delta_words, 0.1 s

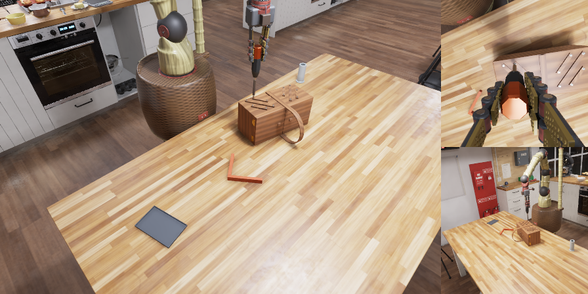R 126 477 1047, -2 100 2, 92 1 39, 31. Base. Camera 1587, -2 67 74, 100 2 0

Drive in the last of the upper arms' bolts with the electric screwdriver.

R right 1 down 2 away 1 tipaway 0 close 31
